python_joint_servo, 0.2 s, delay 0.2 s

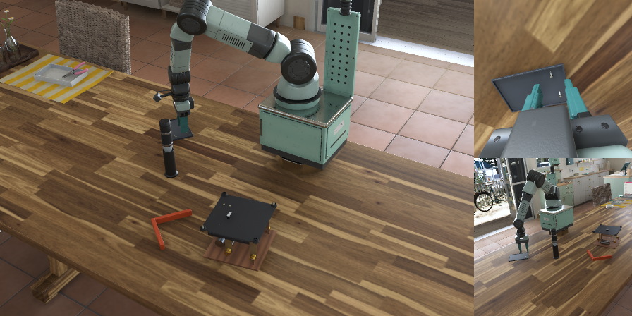R joints 58 58 -26 109 60 27 91, 93 -475 41, 2 -2 -100, 65 76 0, 42. Camera 1577 808 1263, -67 -47 -58, -55 83 -4
arm.servo_j([1.017, 1.016, -0.455, 1.898, 1.040, 0.470, 1.596])
arm.gripper.move(0.042)

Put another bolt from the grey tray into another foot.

arm.servo_j([1.029, 1.034, -0.442, 1.888, 1.052, 0.459, 1.585])
arm.gripper.move(0.019)
